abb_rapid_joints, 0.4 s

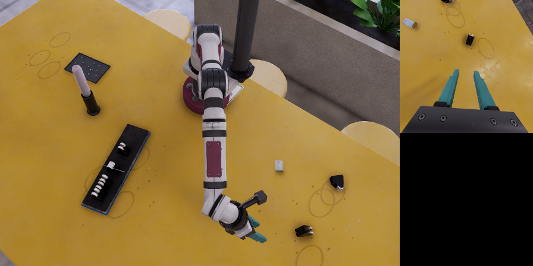R joints -40 60 58 12 78 33, 335 437 862, -33 39 -86, 55 82 17, 36. Camera 673 495 1875, -41 -32 -85, -62 79 0
MoveAbsJ [-39.5,60.0,57.8,11.8,78.1,33.4], vmax, fine, tool0;
g_MoveTo 35.8;

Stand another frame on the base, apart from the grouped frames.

MoveAbsJ [-47.2,65.0,56.7,20.7,74.9,46.0], vmax, fine, tool0;
